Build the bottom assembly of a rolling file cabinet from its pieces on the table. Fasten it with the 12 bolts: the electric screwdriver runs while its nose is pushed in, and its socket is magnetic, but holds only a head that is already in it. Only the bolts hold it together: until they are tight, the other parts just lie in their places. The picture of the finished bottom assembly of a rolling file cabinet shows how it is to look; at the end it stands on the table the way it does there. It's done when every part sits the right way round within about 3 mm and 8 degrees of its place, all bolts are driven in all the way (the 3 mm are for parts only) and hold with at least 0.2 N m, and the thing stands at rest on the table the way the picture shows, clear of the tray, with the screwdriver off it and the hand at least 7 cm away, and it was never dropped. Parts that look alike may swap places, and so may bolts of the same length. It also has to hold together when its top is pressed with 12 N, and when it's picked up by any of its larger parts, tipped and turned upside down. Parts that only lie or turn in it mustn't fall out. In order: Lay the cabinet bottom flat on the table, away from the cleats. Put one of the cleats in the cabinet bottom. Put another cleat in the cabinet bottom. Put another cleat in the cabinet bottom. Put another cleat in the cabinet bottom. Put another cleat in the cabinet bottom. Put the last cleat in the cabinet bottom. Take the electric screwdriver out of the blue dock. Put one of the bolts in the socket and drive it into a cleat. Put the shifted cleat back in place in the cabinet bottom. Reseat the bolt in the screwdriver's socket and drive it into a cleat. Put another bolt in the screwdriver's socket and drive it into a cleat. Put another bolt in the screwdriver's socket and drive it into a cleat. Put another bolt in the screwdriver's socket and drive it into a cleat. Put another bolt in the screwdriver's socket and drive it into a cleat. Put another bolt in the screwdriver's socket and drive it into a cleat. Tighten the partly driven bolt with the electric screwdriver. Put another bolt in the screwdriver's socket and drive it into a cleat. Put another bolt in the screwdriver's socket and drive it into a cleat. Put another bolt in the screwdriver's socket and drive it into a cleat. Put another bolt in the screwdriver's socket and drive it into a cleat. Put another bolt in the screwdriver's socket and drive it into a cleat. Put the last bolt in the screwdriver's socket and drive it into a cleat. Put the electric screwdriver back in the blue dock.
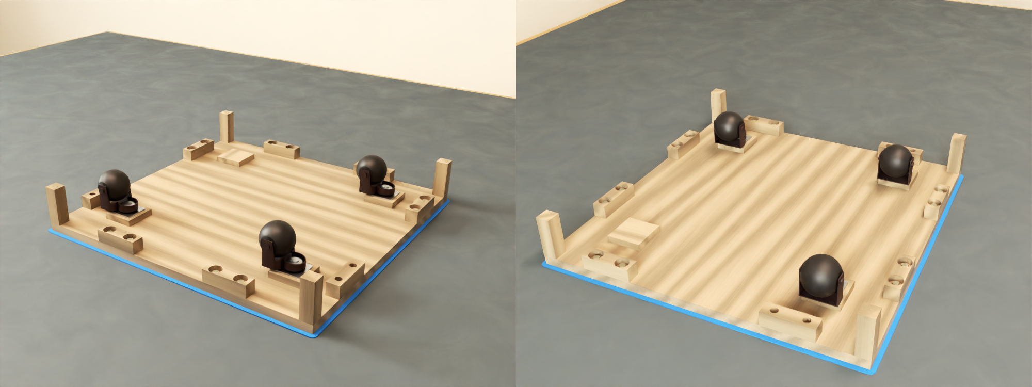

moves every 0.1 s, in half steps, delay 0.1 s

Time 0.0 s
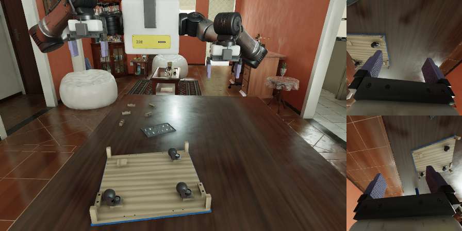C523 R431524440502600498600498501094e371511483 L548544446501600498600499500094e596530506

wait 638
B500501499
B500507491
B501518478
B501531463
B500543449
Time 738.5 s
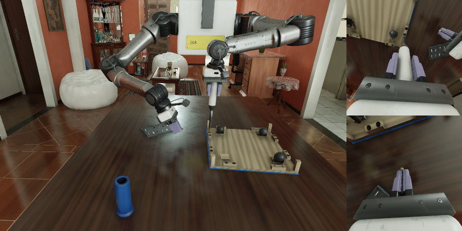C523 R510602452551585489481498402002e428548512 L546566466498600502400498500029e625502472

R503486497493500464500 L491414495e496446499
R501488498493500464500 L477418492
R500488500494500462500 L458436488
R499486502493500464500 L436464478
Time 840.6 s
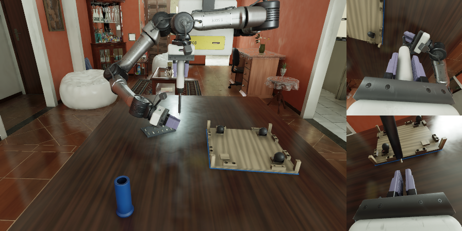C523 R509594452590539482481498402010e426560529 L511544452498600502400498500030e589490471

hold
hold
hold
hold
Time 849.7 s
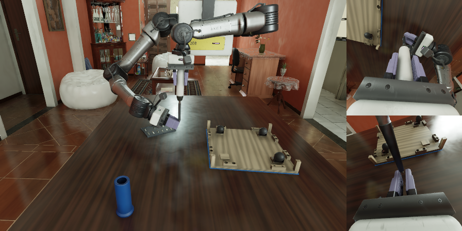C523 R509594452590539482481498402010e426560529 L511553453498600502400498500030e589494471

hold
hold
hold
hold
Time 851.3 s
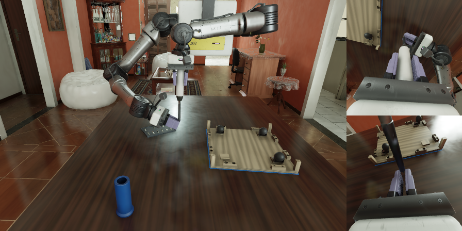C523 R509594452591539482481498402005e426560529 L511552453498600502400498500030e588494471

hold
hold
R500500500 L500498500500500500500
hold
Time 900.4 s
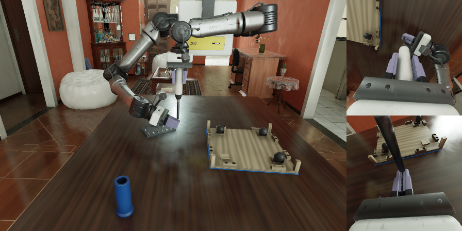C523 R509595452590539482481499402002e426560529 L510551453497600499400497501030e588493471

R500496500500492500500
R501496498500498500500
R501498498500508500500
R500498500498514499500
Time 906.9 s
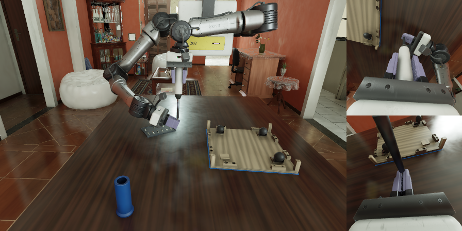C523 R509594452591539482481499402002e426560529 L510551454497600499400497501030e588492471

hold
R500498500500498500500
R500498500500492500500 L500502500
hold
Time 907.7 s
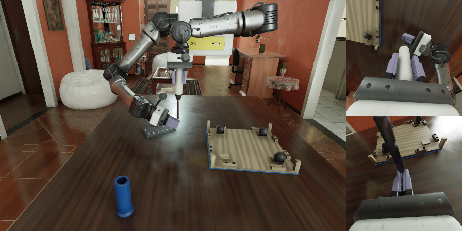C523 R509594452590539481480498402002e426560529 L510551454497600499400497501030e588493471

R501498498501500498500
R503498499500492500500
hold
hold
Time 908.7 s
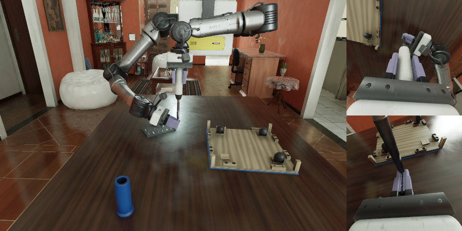C523 R509594452590539482481499402001e426560529 L510551454498600499400498501030e588493471

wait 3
R498498499499498497500
R500498500499492497500
R500500500500488500500
R500498500500486500500
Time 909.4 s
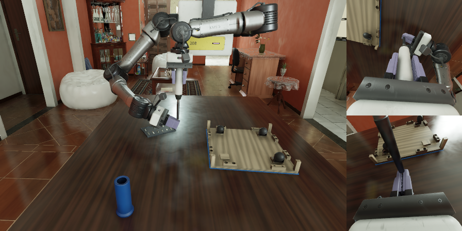C523 R509594452591538485484498401001e427560528 L510551454497600499400497501030e588493471

R500500500500490500500
R499500502500500500500
R499500502500510500500
R497500501500514500500
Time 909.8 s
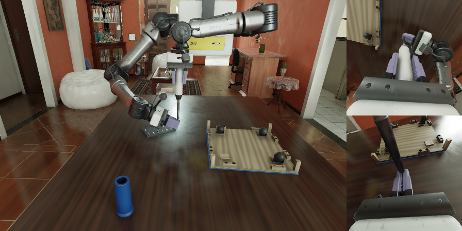C523 R509594452591539488488498401001e428560527 L510552454497600500400497501030e588493471

R498498499500514500500
R499498497500514500500
R501498498500514500500 L501500498498500499500
R498500499500514500500 L500500500
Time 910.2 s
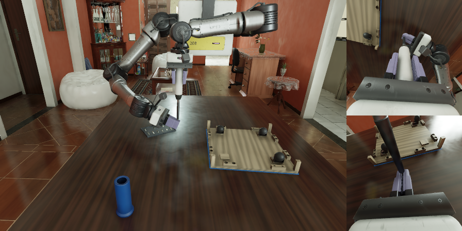C523 R509594452590539479478498402002e426560529 L510551454497600500400497501030e588493471

R498498499501510498500
R500498500501500498500
R499500502500490500500
R500500500500486500500
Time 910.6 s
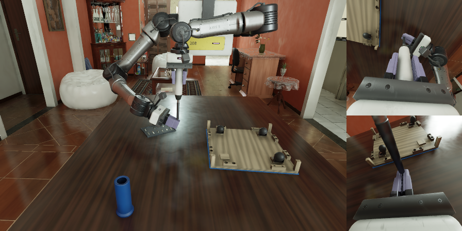C523 R509594452589539476474499403002e425560531 L510552454497600499400497501030e588493471

R500500500500488500500
hold
hold
hold
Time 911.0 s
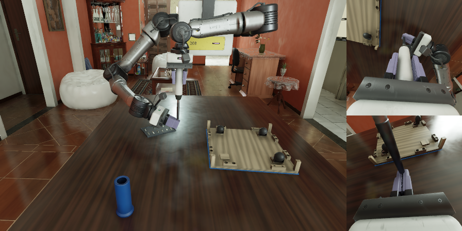C523 R509594452590539482481499402001e426560529 L510552454497600499400497501030e588493471

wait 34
R500500500500498500514
R500500500500498500508
hold
hold
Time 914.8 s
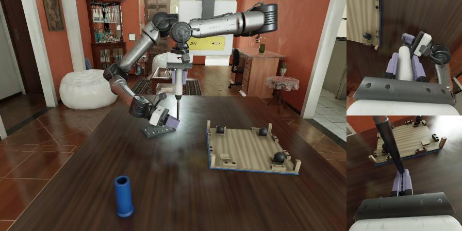C523 R509594452591539482481499402001e426560529 L510552454497600499400497501030e588493471

hold
hold
R496500501
R484504503
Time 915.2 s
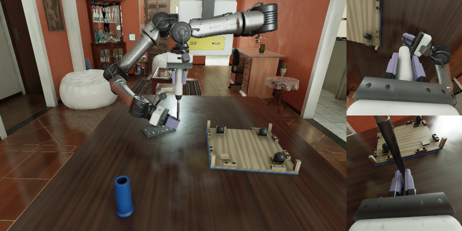C523 R509594453591539482481499402008e426560529 L510552454498600499400498501030e588493471

R471506505
R463504504
R463500504
R478500503
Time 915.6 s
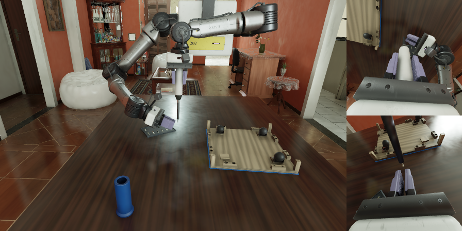C523 R503595453591539482481499402008e424560531 L510552454497600499400497501030e588493471

R491500501
hold
hold
hold
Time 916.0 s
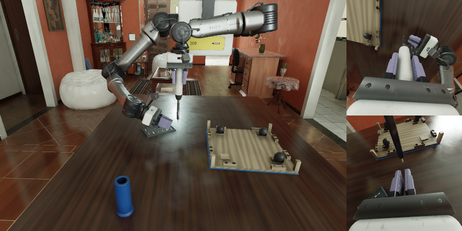C523 R501595454591539482481499402008e423559532 L510552454497600499400497501030e588493471

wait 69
L500490500
L500480500
L498470499
L500470500
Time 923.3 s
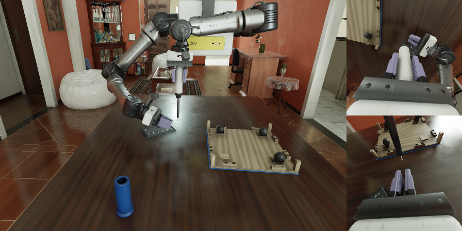C523 R501595454591539482481499402008e423559532 L510549454497600499400497501030e588492471

L500476500
hold
hold
hold
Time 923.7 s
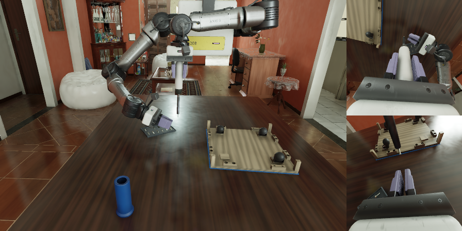C523 R501595454591539482481499402008e423559532 L510546454497600499400498501030e588490471

hold
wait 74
R499498504499496504500
R495496515499484510500
R486494529500470519500
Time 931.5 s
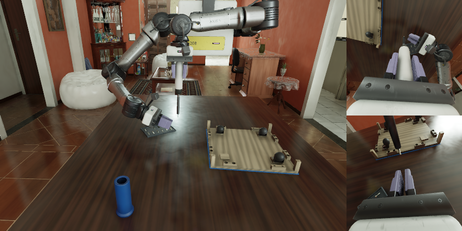C523 R501595454590539483482498402008e423559532 L510546454498600499400498501030e588490471

R477494541499458527500
R473494548497448533500
R472496550495444534500
R473498548492444535500 L508498503
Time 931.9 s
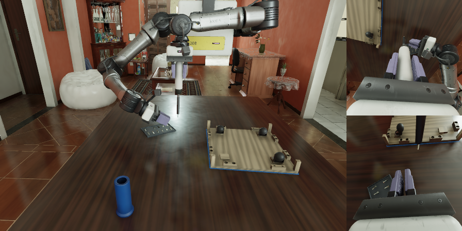C523 R497594462584555506510496401008e419552528 L510546454497600499400497501030e588490471

R476500545488444534500 L528500510
R477502541486442533500 L551502518e553490495
R480502533483442532500 L572504525
R481502525479442529500e505478472 L585506529
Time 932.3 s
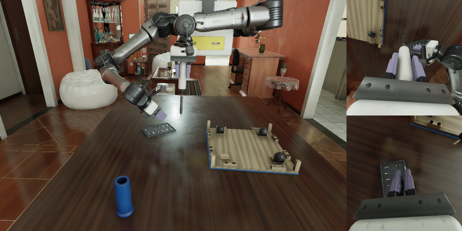C523 R493594472560574530548496413008e418546522 L515546456497600499400497501030e594489470

R481502519476442526500 L593512530
R485506514475444523500 L596518529
R489506509471444522500 L591522529
R490506505468444519500 L577524529
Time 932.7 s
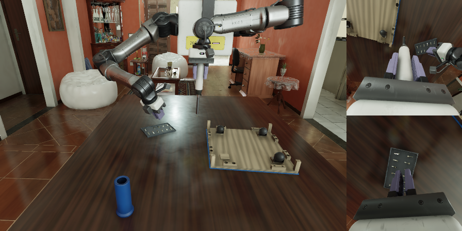C523 R489595476531588535579496439008e419542517 L533549461497600499400497501030e613489470

R489506496468444514500 L554536521e548512508
R486508491466444512500 L531550513
R487508487466444507500 L513560505
R488510485465444505500 L504560501
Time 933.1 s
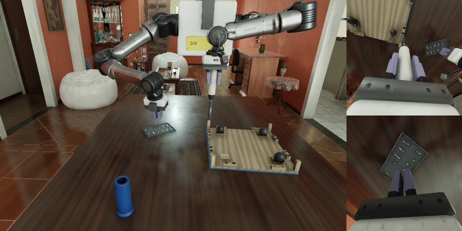C523 R486597477509597521597496476008e419541515 L545556466497600499400497501030e624492472

R489514483466444501500 L500552500
R490514480465444498500 L497538501
R491514476466446495500 L497520501
R492516474467448491500
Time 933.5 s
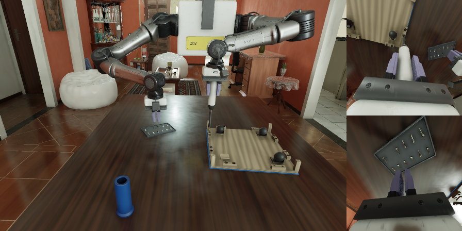C523 R484600474504600498598497517008e416539517 L546567466497600499400497501030e624499471

R495522477472454490500
R497530484479466493500
R498540493489482496500
R499540497
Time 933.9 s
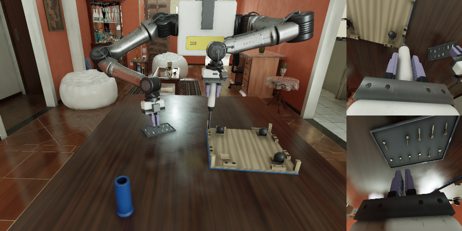C523 R482605469512597481588498548008e413538521 L546568466497600499400497501030e623499471

R500524500
R501506498500500500500
hold
hold
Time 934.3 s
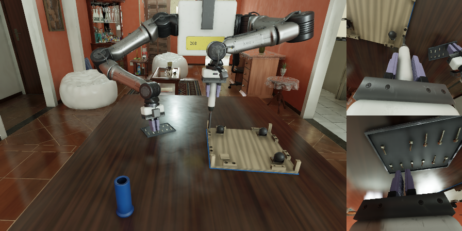C523 R482610469514597480586498551008e414540522 L546568466498600499400498501030e623499471

hold
hold
R500500500
hold
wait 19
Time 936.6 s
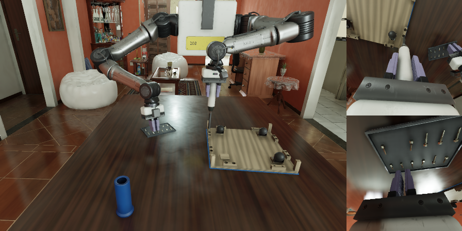C523 R482610469514597480586499551008e414540522 L546568466498600499400498501030e623499471

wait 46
L501502498
L503510499
L503512499
hold
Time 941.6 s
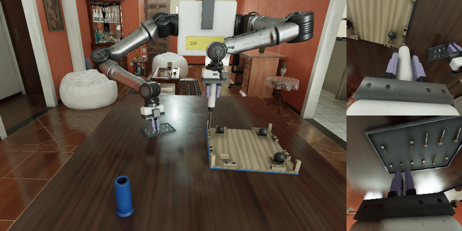C523 R482610469514597480586499551008e414540522 L546569466498600499400498501030e623500471

hold
hold
L500498500
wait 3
L501498498
hold
L503498499
hold
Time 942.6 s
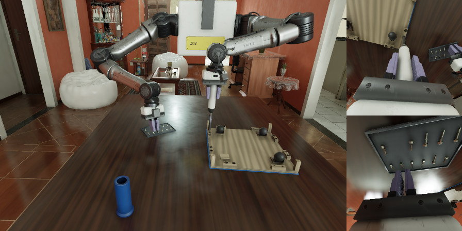C523 R482610469514597480586498551008e414540522 L546570466498600499400498501030e624501471

hold
hold
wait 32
L499498497
L499500497
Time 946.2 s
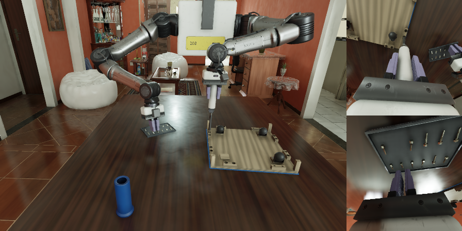C523 R482610469514597480586498551008e414540522 L546570466498600499400498501030e624500471

L501502498
L501502498
L501502498
L500504500
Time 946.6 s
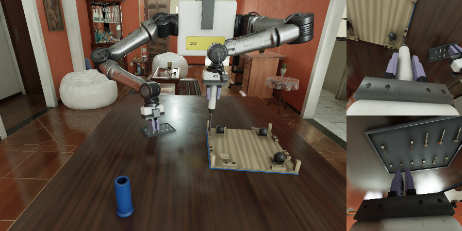C523 R482610469514597480586499551008e414540522 L546571466497600499400497501030e624501471

L502506501
hold
hold
L500504500
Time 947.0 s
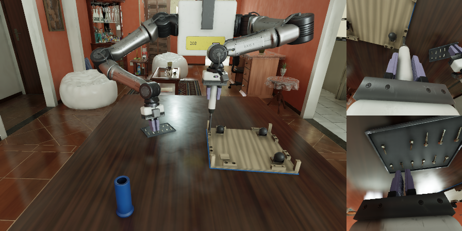C523 R482610469514597480586499551008e414540522 L546571466497600499400497501030e624501472

hold
hold
hold
hold
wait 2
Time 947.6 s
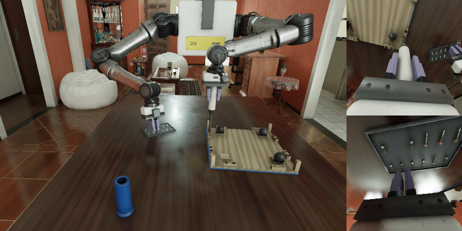C523 R482610469514597480586499551008e414540522 L546572466498600499400498501030e624501471

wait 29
L499498497
L499500497
hold
L501500498
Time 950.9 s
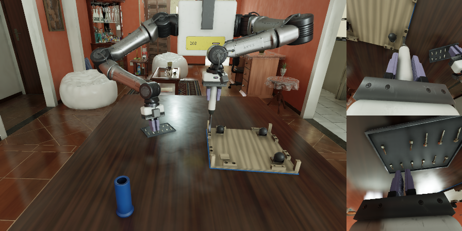C523 R482610469514597480586499551008e414540522 L546572465498600499400498501030e623502471

L501502498
hold
L500502500
hold
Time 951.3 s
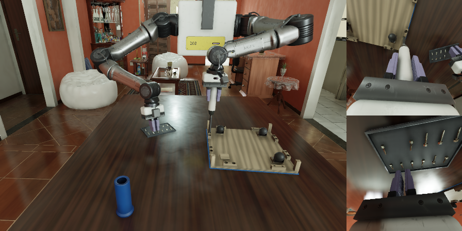C523 R482610469514597480586499551008e414540522 L546573465498600499400498501030e624502472

L499500502
hold
L500500500
hold
hold
hold
hold
hold
L500502500
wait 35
L499500502
L499500504
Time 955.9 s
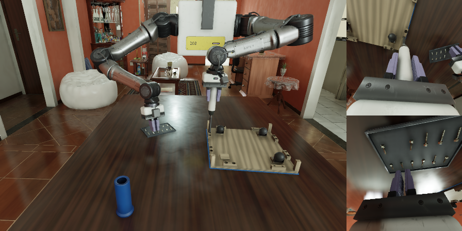C523 R482610469514597480586499551008e414540522 L546573465498600499400498501030e623502471

hold
hold
L500500500
hold
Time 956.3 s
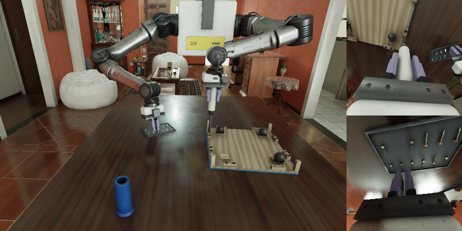C523 R482610469514597480586498551008e414540522 L546573466498600499400498501030e623502471

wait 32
L501504503
L501506504
L501508503
L499510502
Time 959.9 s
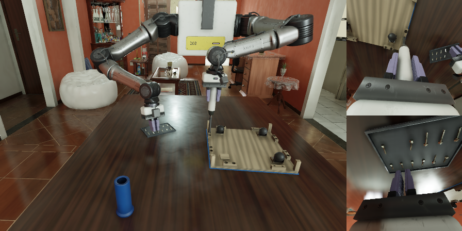C523 R482610469514597480586499551008e414540522 L546573466497600498400497501030e623502472

hold
hold
hold
L499508502
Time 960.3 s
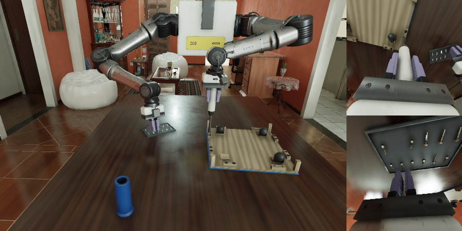C523 R482610469514597480586499551008e414540522 L546573466498600498400498501030e623503471

hold
hold
hold
hold
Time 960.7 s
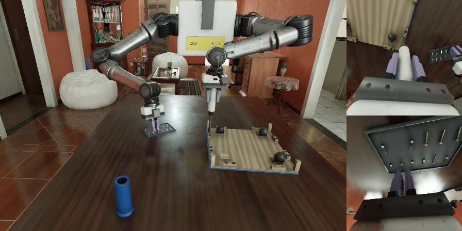C523 R482610469514597480586499551008e414540522 L546574466498600499400498501030e623503471

Le498498499
L499508502
hold
hold
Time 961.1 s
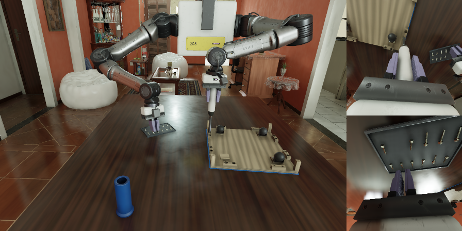C523 R482610469514597480586498551008e414540522 L546574466498600499400498500030e623502471

hold
L501508503
hold
L499508502
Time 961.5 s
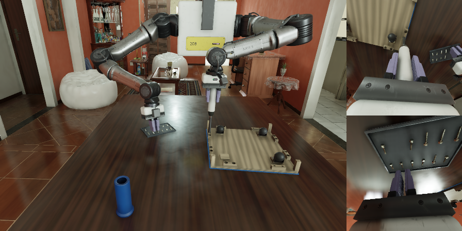C523 R482610469514597480586499551008e414540522 L546574466498600499400498501030e623502471

R499500502
L499508502
hold
hold
